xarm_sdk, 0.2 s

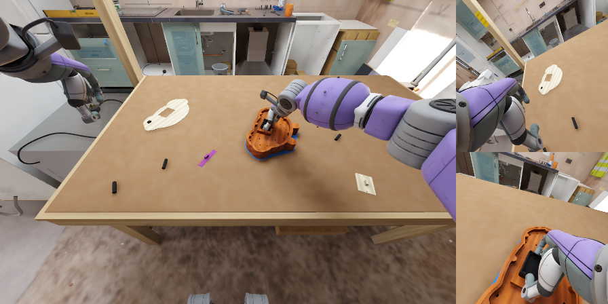R 701 -164 805, -1 28 -96, 92 -37 -12, 27, tips 16 19 107, 16 78 108, 6 44 64, -10 42 57. L 479 290 1033, 0 0 -100, -94 -35 0, 30, tips 16 -15 107, 16 -78 108, 6 -44 74, -10 -40 66. Base. Head 0 50. Camera 181 0 1244, 64 0 -77, 0 -100 0
right.set_servo_cartesian([701.5, -163.5, 804.8, -173.0, -14.6, 66.6])
right.set_gripper_position(240)
right.move_thumb(16.3, 18.7, 106.6)
right.move_index(15.9, 77.7, 107.6)
right.move_middle(6.1, 44.0, 64.3)
right.move_ring(-9.8, 41.9, 57.5)
left.set_servo_cartesian([479.3, 290.0, 1033.0, -179.9, 0.2, -69.7])
left.set_gripper_position(269)
left.move_thumb(15.6, -15.5, 107.4)
left.move_index(15.9, -78.1, 107.6)
left.move_middle(6.3, -43.6, 74.1)
left.move_ring(-10.0, -40.3, 65.5)
base.move(0.0, 0.0, 0.0)
head.move(0.0, 49.9)

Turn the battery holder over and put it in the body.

right.set_servo_cartesian([701.9, -164.6, 803.5, -173.1, -14.6, 66.6])
right.set_gripper_position(109)
right.move_thumb(15.8, 22.1, 104.9)
right.move_index(16.5, 73.0, 106.9)
right.move_middle(6.0, 44.0, 64.7)
right.move_ring(-9.8, 41.2, 58.0)
left.set_servo_cartesian([479.4, 289.9, 1033.0, -179.9, 0.2, -69.7])
left.set_gripper_position(265)
left.move_thumb(15.6, -15.4, 107.4)
left.move_index(15.6, -78.2, 107.6)
left.move_middle(6.3, -43.6, 74.2)
left.move_ring(-10.1, -40.3, 65.6)
base.move(0.1, -0.2, 0.0)
